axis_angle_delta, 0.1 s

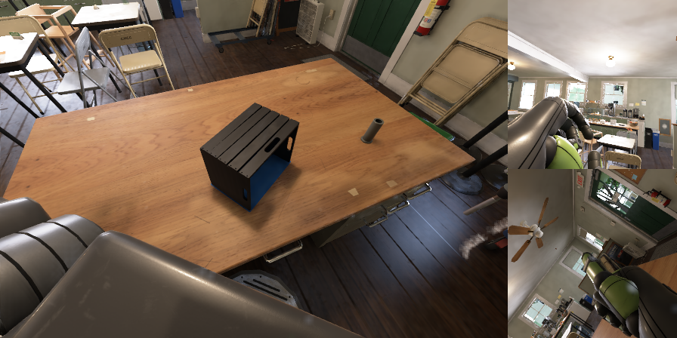R 467 -356 331, 24 95 19, 96 -26 10, 0, tips 66 95 80, 22 45 82, 5 41 77, -11 39 73, -29 49 76. L 417 543 574, 85 35 -40, 0 -75 -67, 6, tips 17 -32 106, 18 -62 108, 7 -44 74, -10 -40 66, -21 -39 60. Base. Camera 90 26 595, 56 20 -80, 35 -94 0

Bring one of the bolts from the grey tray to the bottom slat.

right position: 0.0 0.0 0.0; rotation: -0.99 0.11 -0.04 0.2; gripper: 0.0; thumb: -0.2 0.1 0.1; index: 0.0 0.0 -0.3; middle: 0.0 0.0 -0.5; ring: 0.0 0.1 -0.3; little: 0.0 -0.1 -0.1
left position: -1.9 3.6 -3.7; rotation: -0.69 0.23 0.69 8.0; gripper: 0.6; thumb: 0.0 0.0 0.0; index: 0.0 0.0 0.0; middle: 0.0 0.0 0.0; ring: 0.0 0.0 0.0; little: 0.0 0.0 0.0
base: 0.0 0.0 0.0
